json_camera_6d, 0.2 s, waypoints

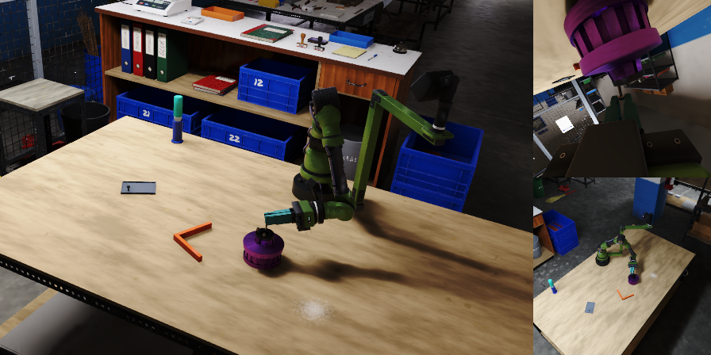R 7 117 1529, -99 13 -7, 10 29 -95, 11. Camera 948, 10 -87 -47
{"arm": {"position": [0.007, 0.117, 1.529], "rotation": [0.101, 0.947, 0.305, 0.104, 0.295, -0.950], "gripper": 0.011}}

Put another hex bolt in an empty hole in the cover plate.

{"arm": {"position": [0.007, 0.120, 1.531], "rotation": [0.102, 0.946, 0.308, 0.103, 0.297, -0.949], "gripper": 0.007}}
